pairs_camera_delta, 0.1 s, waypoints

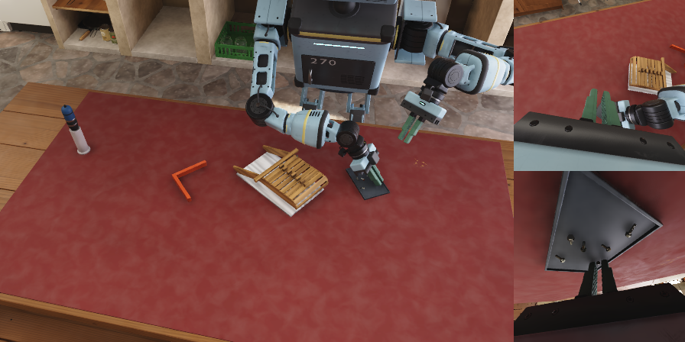R 419 33 1608, 57 75 34, 50 -65 57, 9. L 430 -97 1353, -44 85 29, -66 -53 54, 10. Base. Camera 1241, -3 -67 -74

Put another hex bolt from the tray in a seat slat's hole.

R: position x=+0 y=+3 z=+3 rotation rx=+0.2 ry=-0.5 rz=-0.2 grip=-9 | L: position x=+0 y=+0 z=+0 rotation rx=+0.2 ry=+0.1 rz=-0.8 | base forward=+0 left=+0 turn_left=+0.0
